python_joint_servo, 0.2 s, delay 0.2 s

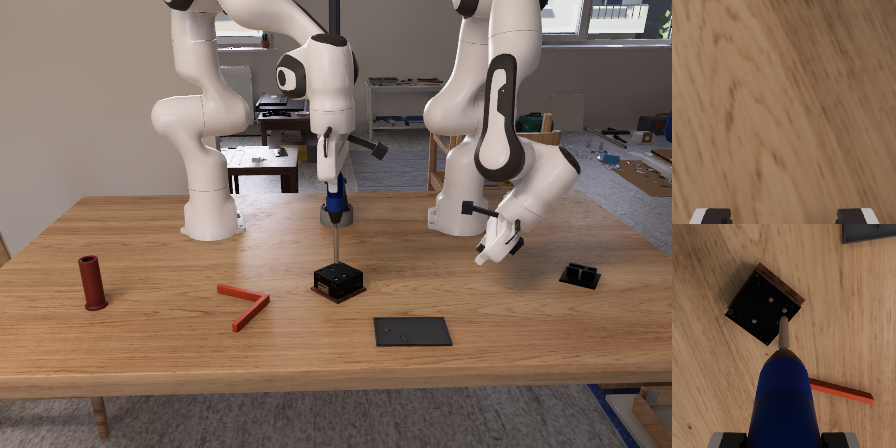R joints 16 0 24 128 3 53 -42, 458 -18 277, -3 3 -100, 98 -17 -3, 34. L joints -10 7 7 154 48 43 26, 409 319 84, -16 -53 -83, -95 31 -1, 49. Camera 1541 -49 631, -92 3 -38, 3 100 0
right.servo_j([0.283, -0.007, 0.416, 2.228, 0.057, 0.918, -0.732])
right.gripper.move(0.034)
left.servo_j([-0.169, 0.130, 0.114, 2.680, 0.843, 0.758, 0.461])
left.gripper.move(0.049)

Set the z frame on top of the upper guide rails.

right.servo_j([0.283, -0.008, 0.416, 2.226, 0.057, 0.921, -0.732])
right.gripper.move(0.000)
left.servo_j([-0.222, 0.081, -0.008, 2.729, 0.496, 0.607, 0.465])
